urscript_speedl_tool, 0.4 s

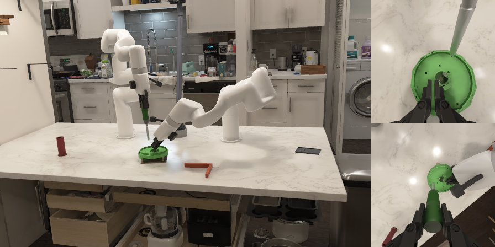R -224 321 1778, 6 100 1, 43 -1 -90, 30. L -171 515 1711, -59 76 26, 51 10 86, 5. Camera 603, -1 24 97, 100 5 0

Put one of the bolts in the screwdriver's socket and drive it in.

speedl(in_tool([0.016, -0.016, 0.043, 0.09, -0.09, -0.33]), a=5) # right
rq_move(196) # right
speedl(in_tool([0.000, 0.000, 0.000, 0.00, 0.00, 0.00]), a=5) # left
rq_move(232) # left
